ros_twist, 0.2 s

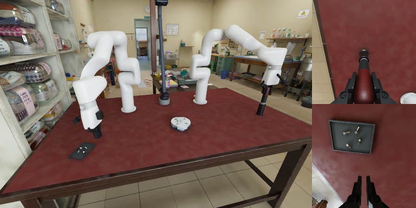R 501 -500 92, 11 11 -99, -95 32 -7, 10. L 397 647 193, 0 0 -100, 0 -100 0, 31. Camera 1170 -324 527, -89 19 -41, 21 98 -2

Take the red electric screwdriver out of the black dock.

right_twist: {linear: {x: 0.029, y: -0.166, z: -0.067}, angular: {x: 0.21, y: 0.12, z: -1.37}}
right_gripper: {position: 0.010}
left_twist: {linear: {x: 0.000, y: 0.000, z: 0.000}, angular: {x: 0.00, y: 0.00, z: 0.00}}
left_gripper: {position: 0.000}
